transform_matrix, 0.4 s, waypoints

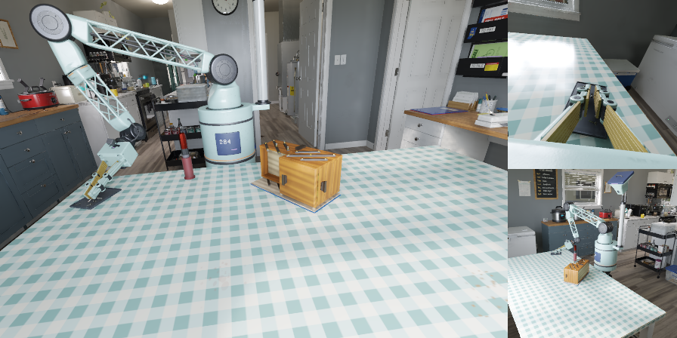R 460 -525 30, 87 -25 -43, -28 -96 -1, 11. Base. Camera 1326 29 430, -92 7 -39, 10 99 -6
matrix: 0.406 -0.283 0.869 0.460 -0.125 -0.959 -0.254 -0.525 0.905 -0.006 -0.425 0.030; gripper: 0.011
base: 0.000 0.000 0.000

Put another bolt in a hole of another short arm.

matrix: 0.408 -0.286 0.867 0.463 -0.126 -0.958 -0.256 -0.526 0.904 -0.005 -0.427 0.026
